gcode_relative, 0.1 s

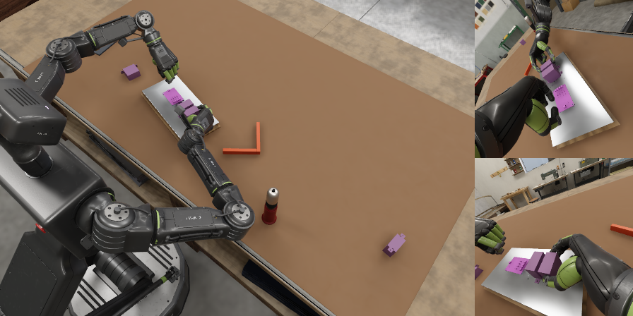R 529 13 822, 20 80 -57, 97 -24 0, 46, tips 16 14 124, 24 76 125, 6 76 125, -10 43 56, -21 42 51. L 575 191 843, -1 -5 -100, 21 98 -5, 5, tips 17 -33 106, 18 -62 108, 6 -44 74, -10 -40 66, -21 -39 60. Base. Camera -32 -666 1863, 42 35 -84, 64 -77 0

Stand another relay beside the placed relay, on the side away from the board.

T1 G91 G1 X-0.3 Y0.2 Z-0.5 A0.0 B0.0 C0.0 S26.3
T2 G91 G1 X0.0 Y0.0 Z0.0 A0.0 B0.0 C0.0 S5.3
